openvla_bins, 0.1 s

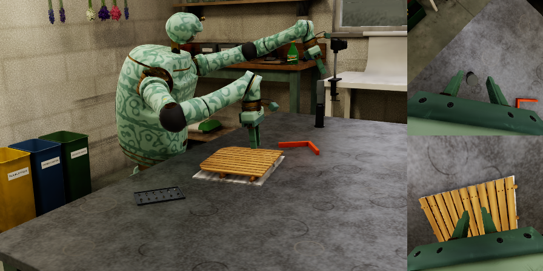R 179 29 1575, 12 96 24, -41 27 -87, 28. L 546 -299 2088, 45 87 20, -10 27 -96, 53. Base. Camera 1314, -4 -96 -26

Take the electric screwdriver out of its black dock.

128 128 128 128 128 128 64 128 139 131 128 128 128 122 128 128 128
